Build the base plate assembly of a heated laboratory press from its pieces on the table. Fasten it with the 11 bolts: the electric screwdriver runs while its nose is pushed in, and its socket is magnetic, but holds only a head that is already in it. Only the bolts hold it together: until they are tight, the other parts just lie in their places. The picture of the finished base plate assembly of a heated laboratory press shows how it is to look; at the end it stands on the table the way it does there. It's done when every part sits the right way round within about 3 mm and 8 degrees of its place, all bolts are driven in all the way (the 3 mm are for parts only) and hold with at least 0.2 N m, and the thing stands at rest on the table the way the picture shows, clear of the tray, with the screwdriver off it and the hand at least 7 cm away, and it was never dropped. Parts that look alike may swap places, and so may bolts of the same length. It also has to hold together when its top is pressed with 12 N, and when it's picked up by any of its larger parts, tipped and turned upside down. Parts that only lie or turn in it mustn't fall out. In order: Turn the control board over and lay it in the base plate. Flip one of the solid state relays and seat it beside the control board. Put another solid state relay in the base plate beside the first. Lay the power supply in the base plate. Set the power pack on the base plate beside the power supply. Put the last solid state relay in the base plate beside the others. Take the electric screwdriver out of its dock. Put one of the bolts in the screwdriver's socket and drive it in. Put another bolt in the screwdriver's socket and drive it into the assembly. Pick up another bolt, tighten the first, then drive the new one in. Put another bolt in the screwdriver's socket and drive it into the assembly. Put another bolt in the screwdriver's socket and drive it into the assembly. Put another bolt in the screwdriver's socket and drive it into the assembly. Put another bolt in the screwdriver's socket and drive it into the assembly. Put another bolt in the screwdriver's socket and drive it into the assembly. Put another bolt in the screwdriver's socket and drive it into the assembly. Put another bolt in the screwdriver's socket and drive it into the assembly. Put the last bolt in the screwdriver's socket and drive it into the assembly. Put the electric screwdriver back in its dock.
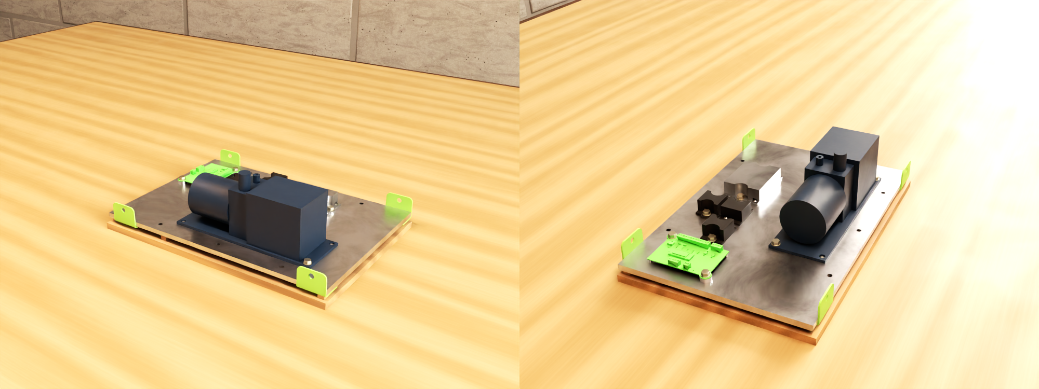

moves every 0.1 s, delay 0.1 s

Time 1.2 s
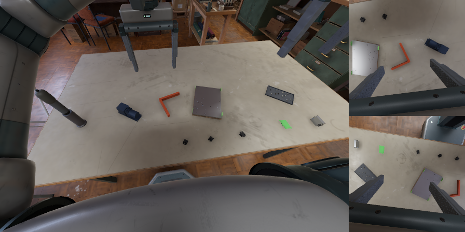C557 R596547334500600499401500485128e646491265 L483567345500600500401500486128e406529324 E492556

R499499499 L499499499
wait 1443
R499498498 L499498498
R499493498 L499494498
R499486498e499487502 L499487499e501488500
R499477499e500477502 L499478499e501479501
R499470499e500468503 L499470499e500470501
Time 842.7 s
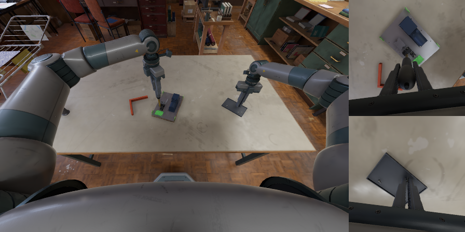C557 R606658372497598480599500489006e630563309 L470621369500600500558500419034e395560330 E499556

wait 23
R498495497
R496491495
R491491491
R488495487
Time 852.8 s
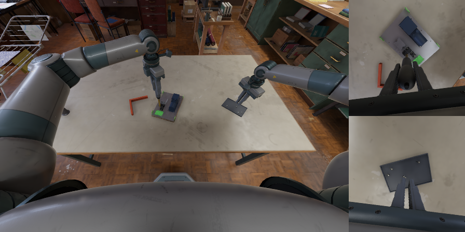C557 R602650373501600508452493588013e642558296 L470621369500600500558500419034e395560330 E499556

R499499501503477497500
R499499501503477497500
R500498501503477497500
R500498501503477497500e501497500
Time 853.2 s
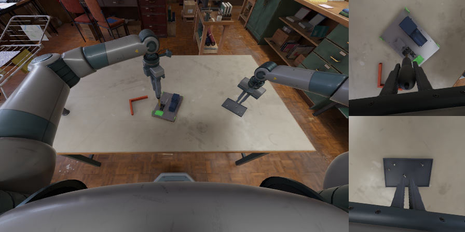C557 R602650373501599512430492571010e643558295 L470621370500600500558500419034e395560330 E499556

R500499501503477496500
R499499502503477496500
R499500501503477496500
R499501501502477496500
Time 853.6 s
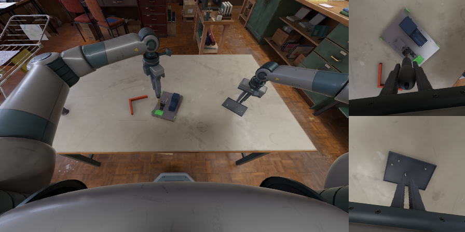C557 R610652381501599515413493549010e651558301 L477623376500600500558500419034e402562336 E499556

R499503500502477495500
R499505500502479495500
R499508501502481496500
R499510500502486497500
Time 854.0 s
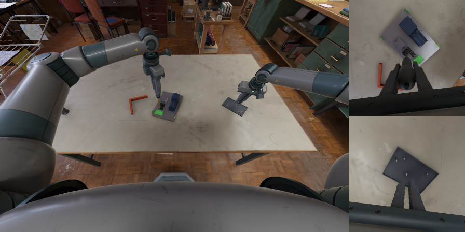C557 R610653381502598518403497524010e651559300 L477623376500600500558500419034e402562336 E499556

R499511500501491498500
R499509499
hold
hold
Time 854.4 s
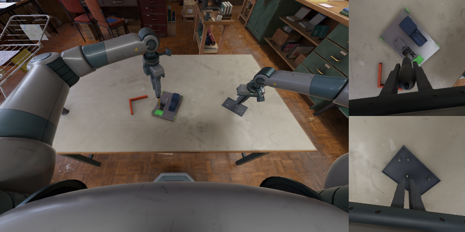C557 R610657381502598520401500511010e651560300 L477623376500600500558500419034e402562336 E499556

hold
hold
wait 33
R499500500
R500501500501501500500
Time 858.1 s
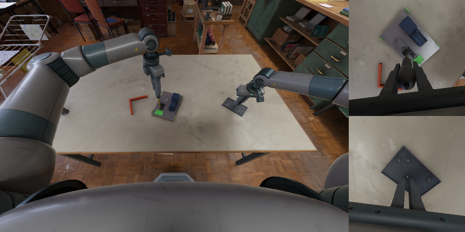C557 R610657381502598520401500511010e651560300 L477623376500600500558500419034e402562336 E499556

R500502500
R500503500
R499503500
R499503499
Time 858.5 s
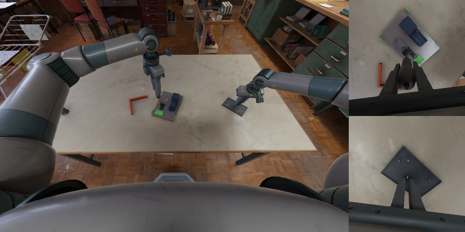C557 R610658381502598521401499512010e651561300 L477623376500600500558500419034e402562336 E499556

R499503499
R500503499
R500502499
R500502499
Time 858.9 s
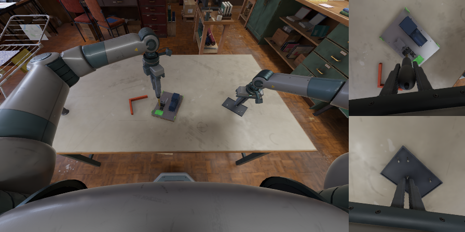C557 R610660381502598521401500512010e651562300 L477623376500600500558500419034e402562336 E499556

hold
R499499499 L499498499
hold
hold
hold
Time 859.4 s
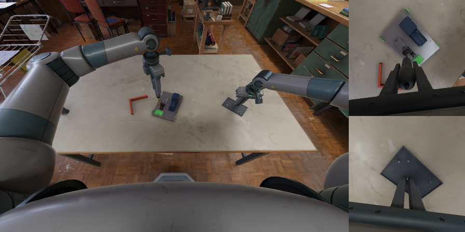C557 R610660381502598521401500512010e651562300 L477622376500600500558500419034e402562336 E499556

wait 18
R499500498
hold
R499500498500500500497
hold
R498500499500500500497
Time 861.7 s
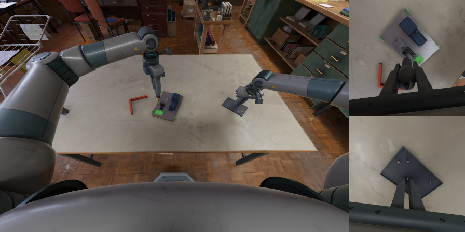C557 R611661382502598521401500512005e653563301 L478624376500600500559500419034e403563336 E499556

hold
hold
hold
hold
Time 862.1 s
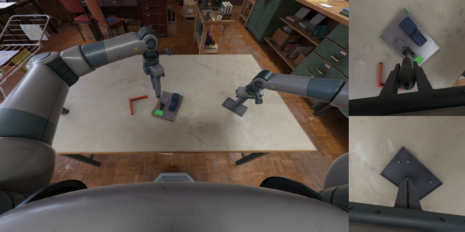C557 R610660381502598521401500512002e651562300 L477622376500600500558500419034e402562336 E499556

R499500499500500500509
hold
hold
hold
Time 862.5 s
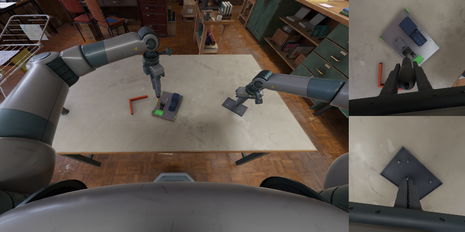C557 R610660381502598521401500512002e651562300 L477622376500600500558500419034e402562336 E499556

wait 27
R499496499499501500490 L499498499
R499488499 L499492499
R495478499499502503500 L499480499
R489468497497504506500 L498464499
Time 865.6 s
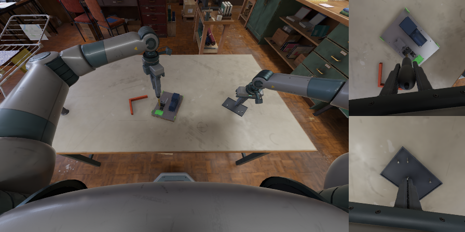C557 R611661382502598520401500512001e652563301 L478623376500600500559500419034e403563336 E499556

R480467495494507511500 L499450499
R471474494491510514500 L501442499e505463504
R466484494490512516500 L510443498e512455505
R463490495489513517500 L526451496
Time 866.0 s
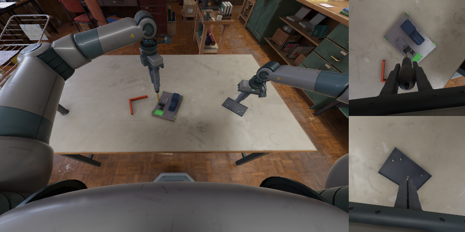C557 R606651381494599515402491519001e653560301 L478610376500600500559500419034e404555336 E499556

R464494494488513517500 L543465494
R465496494487513517500 L555480492
R465496494487513516500 L561489492
R464496493486512515500 L563493491
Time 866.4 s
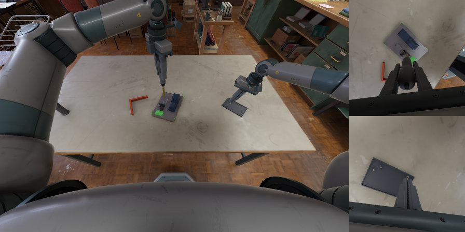C557 R597648376476597504410477537001e652560301 L492596373500600500558500418034e416543339 E499556

R464496492486512515500 L563493492
R464496492485512515500 L562493491
R465495493485512514500 L562494492
R464495493484511514500 L563495491500501499500
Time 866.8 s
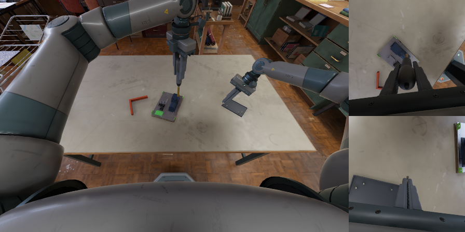C557 R585647374459591493422469554001e648564304 L514594371499600499558500418034e435541343 E499556

R464494493483511513500 L561495492
R464495494483511513500 L555495492
R465494494483510513500 L545495493501500499500
R465494493482510513500e483516515 L533495494
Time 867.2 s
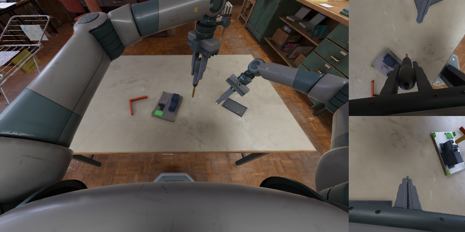C557 R573646372444581482435470570001e644568308 L534593369500600499557499418034e455539343 E499556

R465493494481509513500 L521499496
R466494494481509512500 L510506497
R466494495481508511500 L503512498
R467494494481507511500 L499515498
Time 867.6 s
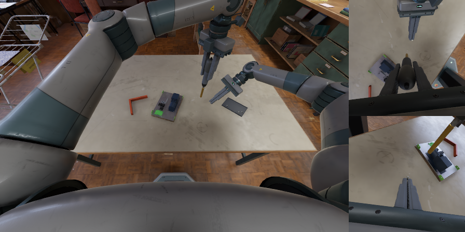C557 R559645373431566472446478581001e637574316 L541594370500600499558499419034e462540343 E499556

R468493494481507511500 L499512498
R470493493482506510500 L499506498
R475494495484505508500 L499502498
R481495496488503506500
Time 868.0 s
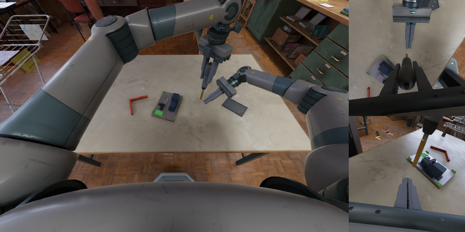C557 R549644371421550465455492589001e631581319 L542599369500600499558499419034e462543343 E499556

R487497497492502504500
L499499499
hold
L499499498
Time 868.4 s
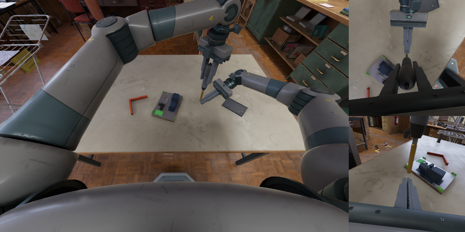C557 R544643370418542462458500591001e628585320 L542599369500600499558499419034e461543343 E499556

R499498499 L499499498
hold
hold
hold
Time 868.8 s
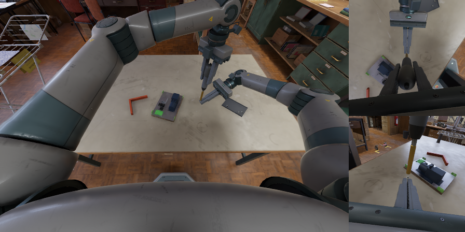C557 R543643370417541462458500591001e628585320 L542600369500600499558499419034e461544343 E499556

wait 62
L499499499500496500500
L499500499500490500500
L499501499501485500500
L499502499501483499500
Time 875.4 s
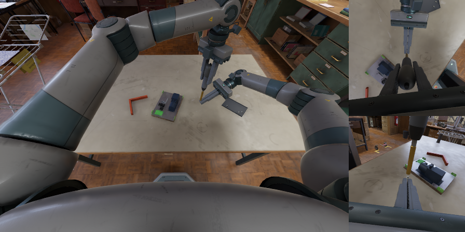C557 R543643370417541462458500591001e628584320 L542600369500600499560499420034e462544343 E499556

L499502498501482499500
L499502498501482500500
L498502498500486500500
L499501499
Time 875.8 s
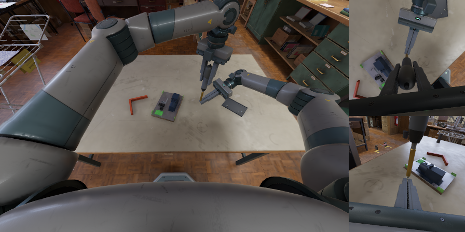C557 R543643370417541462458500591001e628584320 L542602369501600500577499436034e461544343 E499556

L499500500500497500500
L499499501
L498499500
L497499498
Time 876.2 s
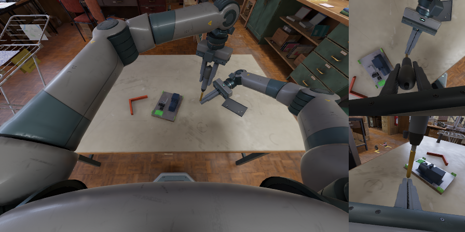C557 R543643370417541462458500591001e628584320 L542602369501600500581500441034e461545343 E499556

L498499497
L500499496
L501499498
L502499500
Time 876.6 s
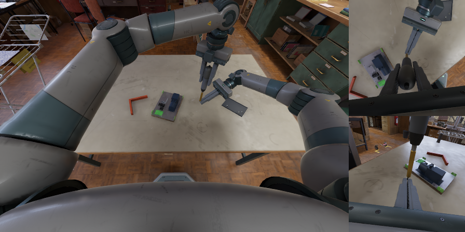C557 R543643370417542462458500591001e628584320 L542603369501600500581500441034e461545343 E499556

L499499501
L496499500
hold
L497498498
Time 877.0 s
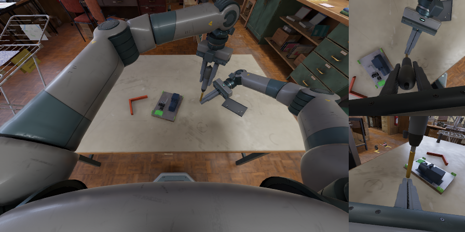C557 R543643370417541462458500591001e628584320 L542603369501600500581499441034e461545343 E499556

L499498498501498501500
L500498498501496501500
L500498498501494501500
L499498499500494500500
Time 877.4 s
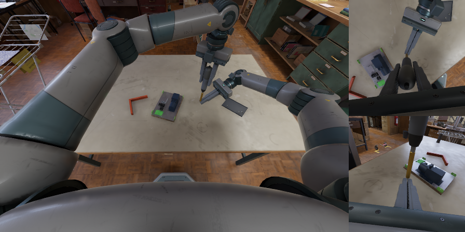C557 R543643370417541462458500591001e628584320 L542603369501600500582499443034e461545343 E499556

L499498499500495500500
hold
hold
hold
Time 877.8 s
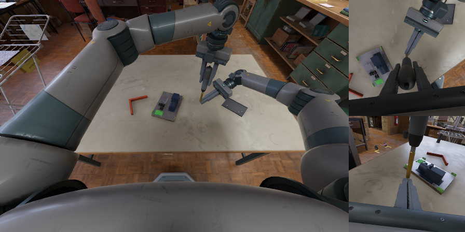C557 R543643370417541462458500591001e628584320 L542603369501600500585499448034e461545343 E499556

L499498499501500500500
hold
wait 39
R499498499500500500515
R499499498500500500508
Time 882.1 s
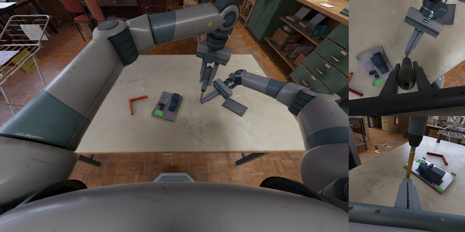C557 R543643370417541462458500591001e628584320 L542603369501600500585499448034e461545343 E499556

R499499499500500500497
hold
R499499499500500500497
hold
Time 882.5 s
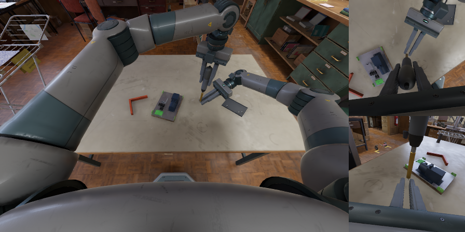C557 R543643370417541462458500591013e628585320 L542603369501600501585500448034e461545343 E499556

hold
hold
hold
hold
hold
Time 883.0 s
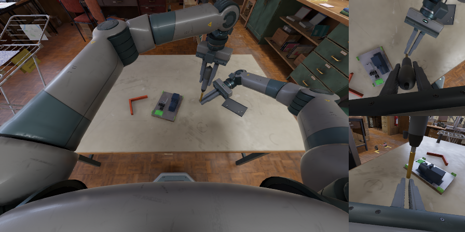C557 R543643370417541462458500591010e628585320 L542603369501600501585500448034e461545343 E499556

hold
hold
hold
hold
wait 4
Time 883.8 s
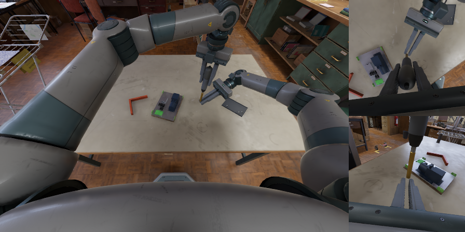C557 R543643370417541462458500591010e628585320 L542603369501600501585500448034e461545343 E499556

hold
hold
hold
hold
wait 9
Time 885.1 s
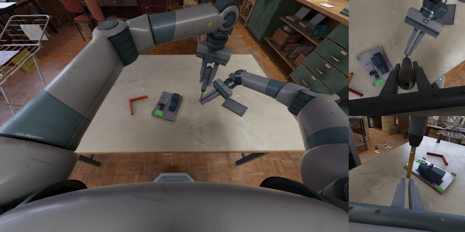C557 R543643370417541462458500591010e628585320 L542603369501600501585500448034e461545343 E499556

hold
hold
hold
hold
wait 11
